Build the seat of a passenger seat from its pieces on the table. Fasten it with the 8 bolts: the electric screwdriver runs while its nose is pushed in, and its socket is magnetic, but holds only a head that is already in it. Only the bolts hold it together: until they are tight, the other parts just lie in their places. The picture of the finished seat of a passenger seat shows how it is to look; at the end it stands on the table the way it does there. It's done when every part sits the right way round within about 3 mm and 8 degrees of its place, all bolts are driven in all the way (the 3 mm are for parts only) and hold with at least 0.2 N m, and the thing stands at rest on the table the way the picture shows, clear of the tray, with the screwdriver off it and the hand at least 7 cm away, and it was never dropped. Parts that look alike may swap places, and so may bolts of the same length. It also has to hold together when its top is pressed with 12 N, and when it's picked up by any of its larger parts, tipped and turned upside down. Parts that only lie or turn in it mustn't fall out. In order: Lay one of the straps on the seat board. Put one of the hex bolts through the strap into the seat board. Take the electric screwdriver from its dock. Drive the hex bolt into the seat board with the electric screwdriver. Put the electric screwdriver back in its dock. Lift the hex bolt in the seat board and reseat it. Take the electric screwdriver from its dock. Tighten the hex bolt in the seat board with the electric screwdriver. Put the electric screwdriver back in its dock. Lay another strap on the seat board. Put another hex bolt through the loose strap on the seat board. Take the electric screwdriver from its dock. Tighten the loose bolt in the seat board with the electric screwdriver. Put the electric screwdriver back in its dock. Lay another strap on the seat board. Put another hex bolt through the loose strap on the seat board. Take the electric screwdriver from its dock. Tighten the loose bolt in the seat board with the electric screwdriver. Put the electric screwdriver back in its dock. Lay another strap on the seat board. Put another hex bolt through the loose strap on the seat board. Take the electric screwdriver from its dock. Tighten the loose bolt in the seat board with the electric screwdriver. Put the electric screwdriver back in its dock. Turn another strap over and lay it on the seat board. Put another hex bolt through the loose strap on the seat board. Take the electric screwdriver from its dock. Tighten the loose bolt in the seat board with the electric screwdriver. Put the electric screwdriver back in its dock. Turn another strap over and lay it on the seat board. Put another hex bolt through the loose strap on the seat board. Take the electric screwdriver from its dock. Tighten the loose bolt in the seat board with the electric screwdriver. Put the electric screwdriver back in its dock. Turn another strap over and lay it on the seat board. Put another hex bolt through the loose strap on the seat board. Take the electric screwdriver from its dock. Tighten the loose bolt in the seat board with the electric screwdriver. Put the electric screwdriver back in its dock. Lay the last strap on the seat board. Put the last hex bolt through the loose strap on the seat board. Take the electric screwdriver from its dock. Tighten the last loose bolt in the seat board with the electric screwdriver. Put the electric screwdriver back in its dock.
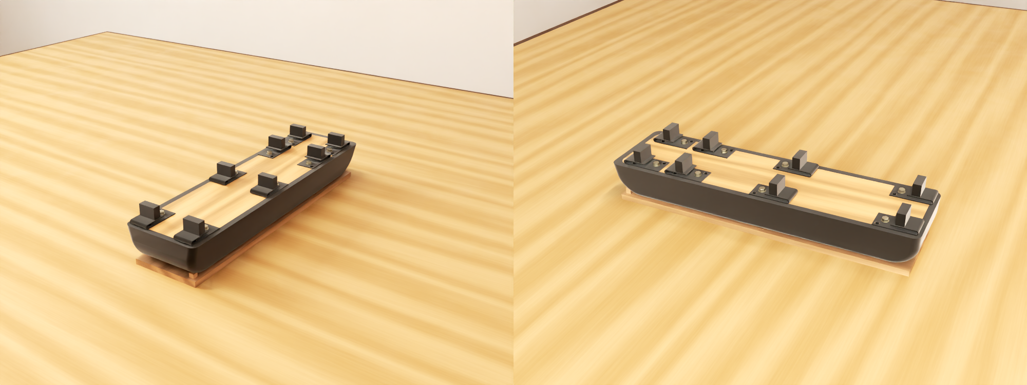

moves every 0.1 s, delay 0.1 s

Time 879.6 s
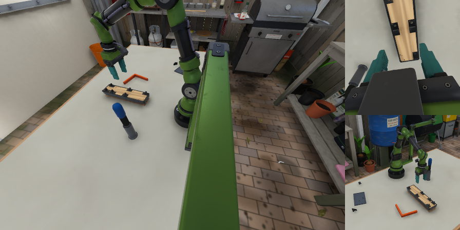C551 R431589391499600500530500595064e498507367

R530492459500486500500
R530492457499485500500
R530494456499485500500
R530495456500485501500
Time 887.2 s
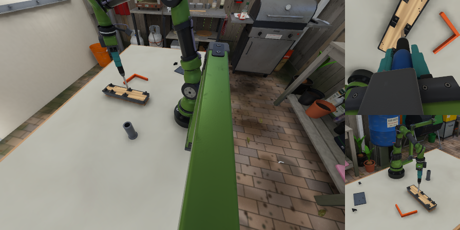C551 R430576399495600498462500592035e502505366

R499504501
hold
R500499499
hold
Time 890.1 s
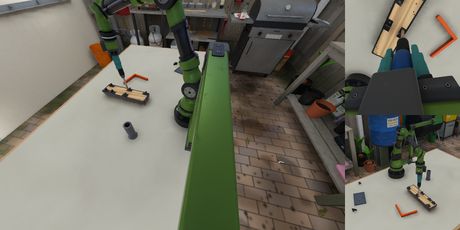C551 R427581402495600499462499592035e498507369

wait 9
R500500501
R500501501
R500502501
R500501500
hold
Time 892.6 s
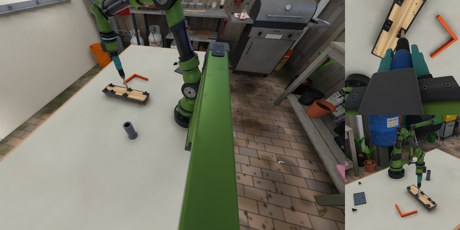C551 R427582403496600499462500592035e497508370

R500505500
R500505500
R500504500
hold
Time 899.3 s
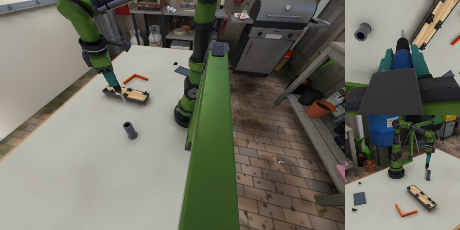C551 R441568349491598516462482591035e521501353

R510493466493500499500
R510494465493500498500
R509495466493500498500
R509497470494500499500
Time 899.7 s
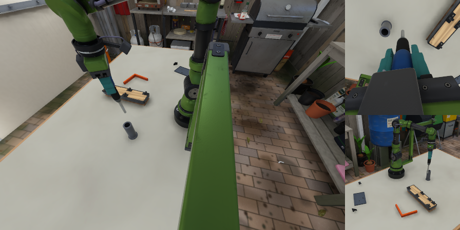C551 R445566334494600506462492592035e523501353

R507501475495500499500
R506510482496500499500
R504519489
R502525495499500500500
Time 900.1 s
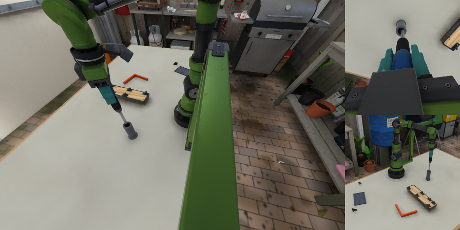C551 R448569324495600499462499592035e523501352

R500530497
R499533499
R500532501
R501526501
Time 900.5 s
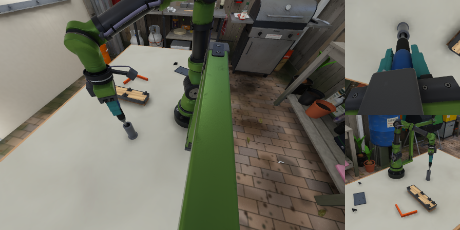C551 R448582323495600499462499592035e520501352

R501520501
R501514502
R501510502
R501507501
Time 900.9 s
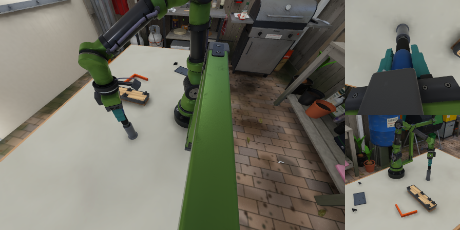C551 R448591323495600498462499592035e516502352

R501506501
hold
R500501500
hold
hold
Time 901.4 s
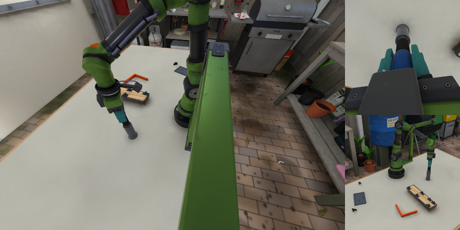C551 R448593324495600498462500592035e516502352

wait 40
R500500500500500500529
R500501500
hold
hold
hold
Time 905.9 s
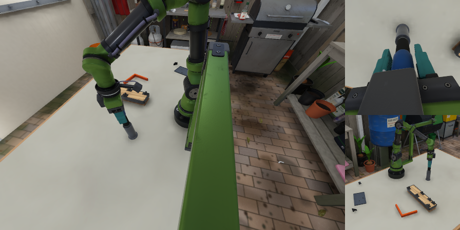C551 R448593324495600498462500592053e516502352

hold
hold
R502498501
R506495502
R511493505
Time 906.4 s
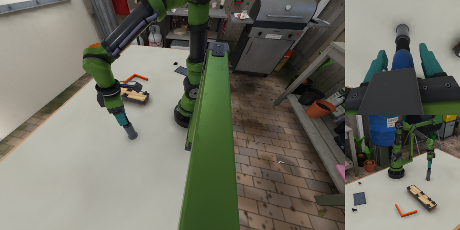C551 R449593324495600498462500592064e516502352

R515491510
R518491514500500498500
R518493517501500497500
R517496519501500497500
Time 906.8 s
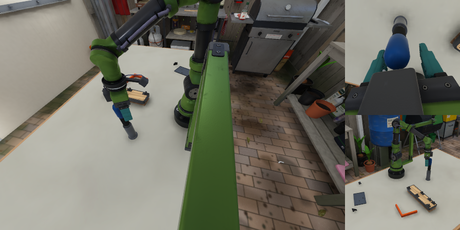C551 R456589328496600498462500592064e527501353

R515499520501499497500
R514500522501499497500
R514499524502500496470
R518499529502500495500
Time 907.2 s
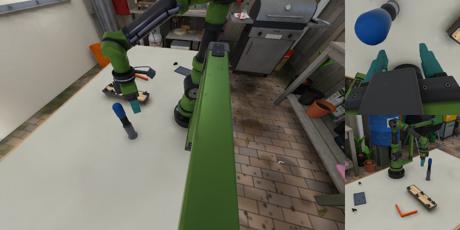C551 R462588336500600499461500592064e532502353

R523501536502500494500
R526503542502499494500
R527504546502499493500
R527504549503499492500
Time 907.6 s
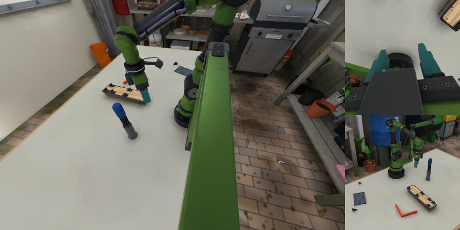C551 R471589351508600502461501592052e539503353

R527504550503499492500
R526504550503500492500
R524504550503500492500
R523505549503499492500
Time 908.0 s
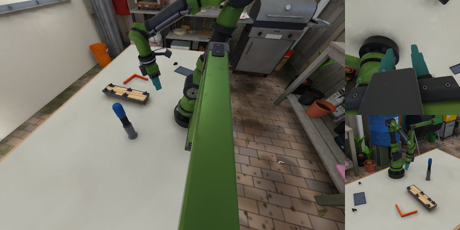C551 R483590373519598505460503592034e541503352

R521506549503499493500
R519507549503499493500
R516509550503499494500
R513510552503499494500
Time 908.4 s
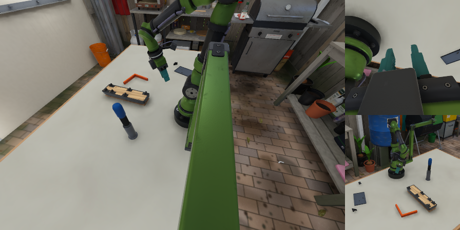C551 R493593393529595507460505591034e535502353

R512510553502500494500
R510510553502500495500
R507511554502499496500
R504511555502499496500
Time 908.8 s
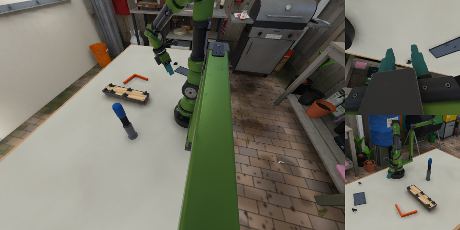C551 R499598418538592509460507591034e514502363

R502511555502499496500
R500511555502499497500
R498512556502499498500
R496513556502499498500
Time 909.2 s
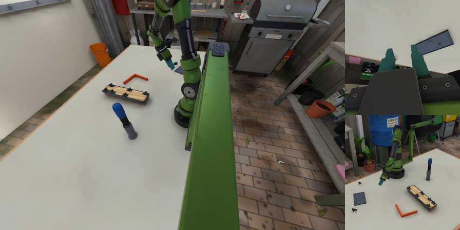C551 R500602439542590511460508591034e502507374

R494513555502500498500
R493514555502500498500
R493514555
R493515553501499499500
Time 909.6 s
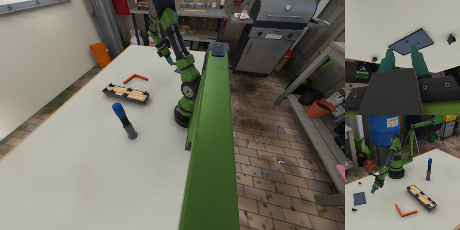C551 R499608462545588512460508591034e491519390

R494515552501499498500
R495516551502499498500
R494516550
R494515543501499499500
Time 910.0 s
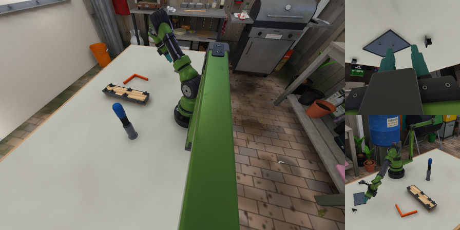C551 R497614485548587513460509591034e487535407

R496514534
R497513522
R498512511
R499508505
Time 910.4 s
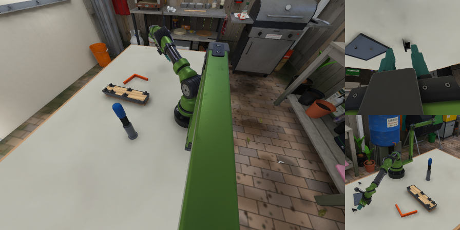C551 R496619499549586513460509591034e488553419

R499503502501500500500
hold
hold
hold
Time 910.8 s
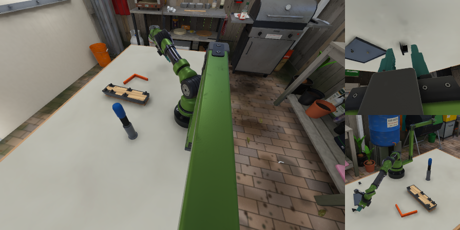C551 R496621500549586514460508591034e489555420

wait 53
R501500499500500500521
R503499498501502501500
R505497496503505502500
R510496492505509503500
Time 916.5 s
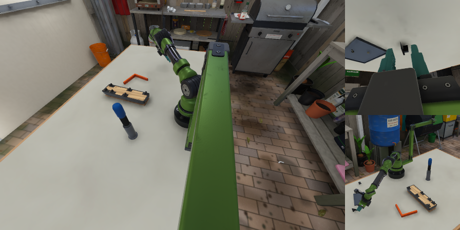C551 R497621500548586514462507592036e489552419

R514495486508513505500
R520494481510518507500
R527493477511523509500
R532492475513526510500
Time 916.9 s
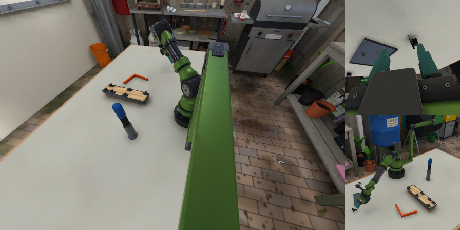C551 R503619494545588515479494598055e490542414

R535491473514528510500
R535493473513529511500
R535494473512530511500
R536494472511531511500
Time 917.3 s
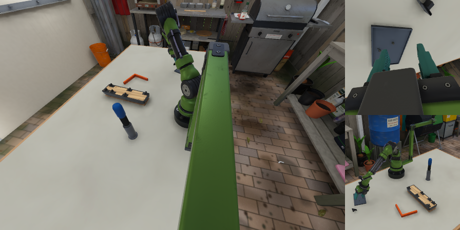C551 R519615481536592517527473592055e497524403

R535494472510530512500e514480482
R534495472510530512500
R533495472509530511500
R533495473508531511500
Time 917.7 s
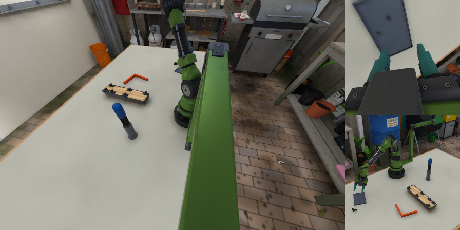C551 R532613470528594517565468569055e502517396

R533497474507531512500
R535499474507531512500
R535501474506531512500
R533502473505530511500
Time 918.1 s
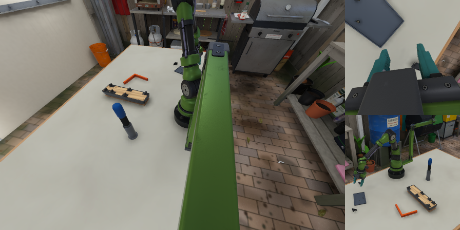C551 R549612457518597518595478521055e512511390

R531502474505529511500e513495494
R527501478504525510500e506499499
R523501482502521508500e501502504
R518503486501516506500e499503507
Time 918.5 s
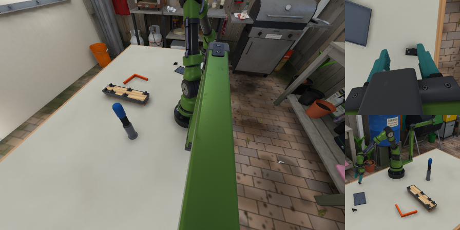C551 R560612448511598519598493484055e516509388

R513505490501511504500
R506507495501505502500e498504508
R502507498
R500504500500500500500
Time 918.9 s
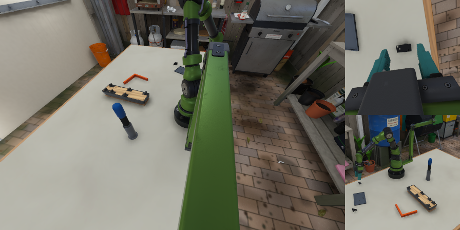C551 R566614443507598520594500466055e516511391

hold
hold
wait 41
R500499500
R499496498
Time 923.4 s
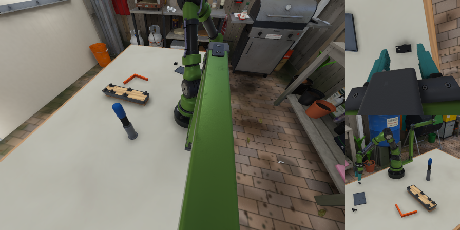C551 R566615443507598520594500466055e516511392

R498492496501501499500
R497491494504501498500
R496495493506501498500
R496506493507502498500
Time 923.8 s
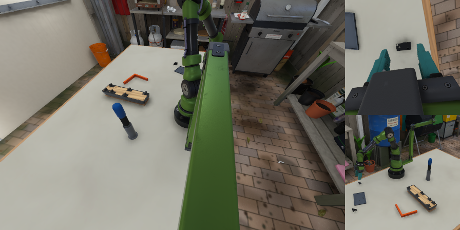C551 R565613441509597522594499466055e515509387

R496516493508503498500
R497523495508503497500e508500502
R498525496508502497500e512502508
R499522497506501498500
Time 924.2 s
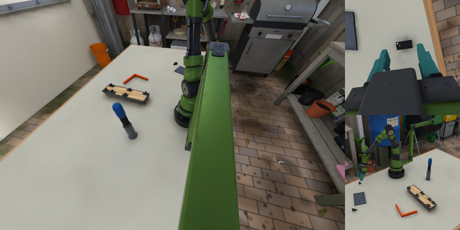C551 R564618439513593533593500462055e518507384

R501517498503502499500
R502514500502501499500
R502512502
R502510503e492510518
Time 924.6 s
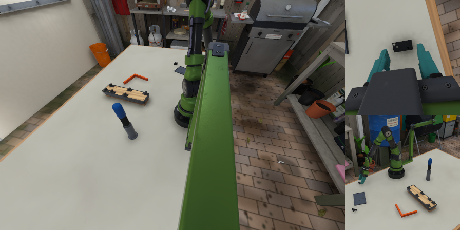C551 R564627438516591538592500461055e522509389

R502508504501500500500
R501505502
hold
R500500500
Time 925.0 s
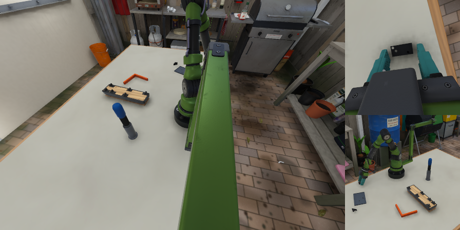C551 R564630439516591539592500461055e519513395

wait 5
R500500500500500500460
R500500500500500500460
R500500500500500500460
R500500500500500500460
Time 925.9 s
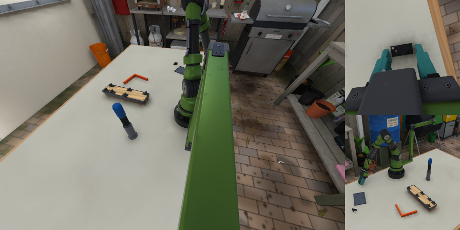C551 R564630439516591539592500461042e519513395

R500500500500500500460
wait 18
R500496500
R499492499e497495492
R495488500499501502500e495494488
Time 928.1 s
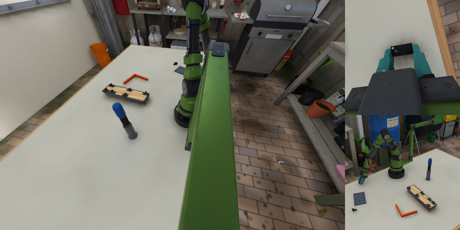C551 R564629439516591539592500461039e519512395

R489487501499503506500e493493487
R483487501498505509500
R477490500497506512500
R471493500495508515500
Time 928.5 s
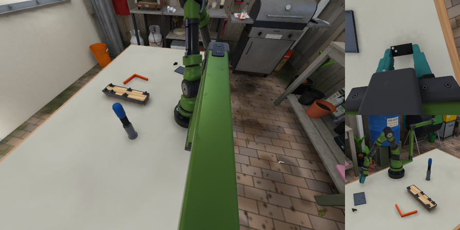C551 R559624439509593536589508456039e516510389

R465495500493510519500
R457496500491512522500
R451496502489514525500
R446498501487514526500
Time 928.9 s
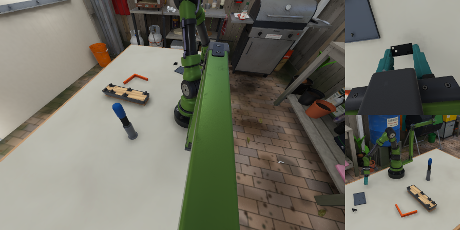C551 R542622439486596526576527440039e512510388

R443499500486514526500
R443499499485514525500
R445500499483514525500
R447501500482513524500
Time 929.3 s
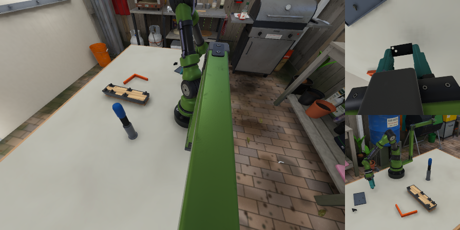C551 R518621439455589512548535420039e508513392

R448502500481512523500e491519524
R451503501481511522500
R454504502482510520500
R461504502484508516500
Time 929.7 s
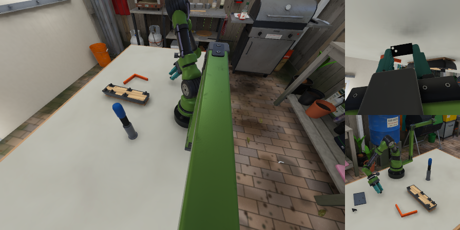C551 R494622440427568498520519404039e504522404

R468503500487505512500e491516514
R476503500491503509500
R483503500493503506500
R488503501494503505500
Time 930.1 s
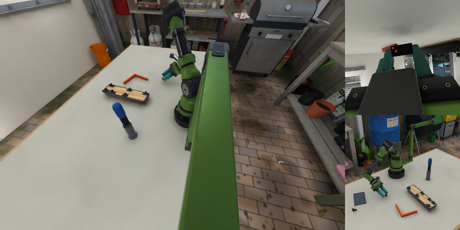C551 R483624440418557493513507401039e502527408

R490504501495502505500
R492506500496501504500
R493509500497500502500
R497510500499500501500
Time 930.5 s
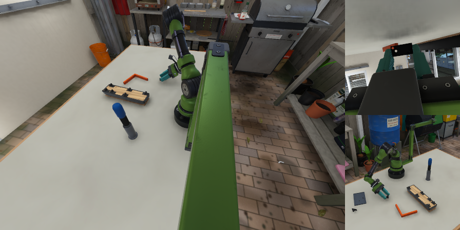C551 R479627440414551491511500401039e501532412

R499510501
R500506501
hold
hold
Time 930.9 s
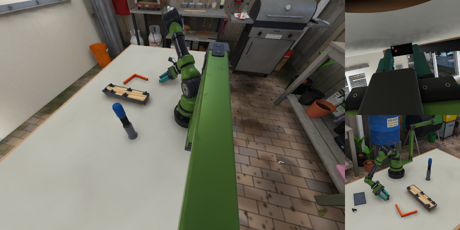C551 R478629440414550491511500401039e501534414

hold
hold
hold
hold
hold
hold
hold
hold
hold
hold
hold
hold
hold
hold
hold
hold
R500501500
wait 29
R500501500500500500515
hold
hold
hold
hold
hold
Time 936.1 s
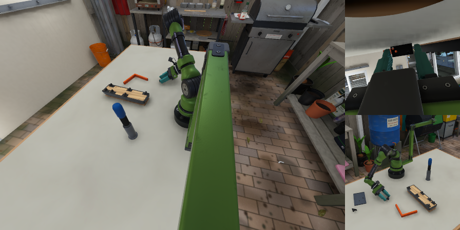C551 R478629440414550491511500401052e501534414

hold
R503497501
R507494501500500499500
R510490501500500497500
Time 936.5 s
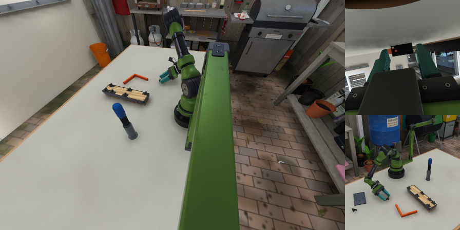C551 R479629441414550491511500401054e501534414

R510487500501500493500
R507486500502500486500
R504486501502500478500
R501487500503499473500
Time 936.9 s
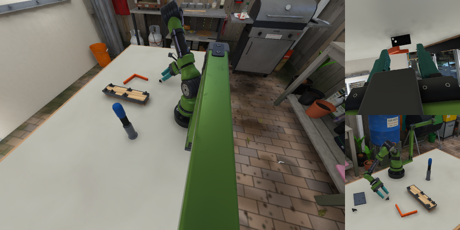C551 R483622441427567492511500401054e497525403

R499489499503499470480e468481451
R498489499504500469500
R497489500504500469500
R497490500504500469500
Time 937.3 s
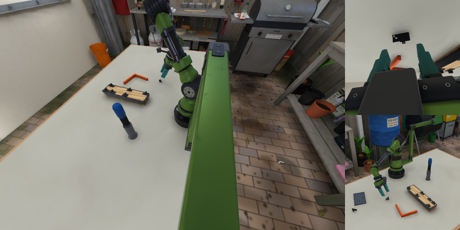C551 R483618441459591495511500401054e487519387

R497490501504500470500e464514464
R497491501503500472500
R497493500503500474500
R498497499502500479500
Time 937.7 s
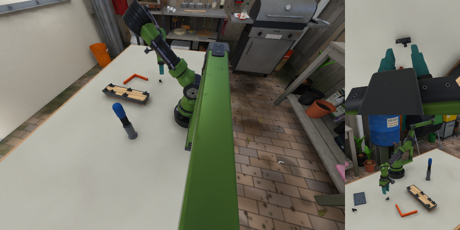C551 R481613441502600500512500401034e472523372

R498502499502500485500
R499505500501500492500
R499507500
hold
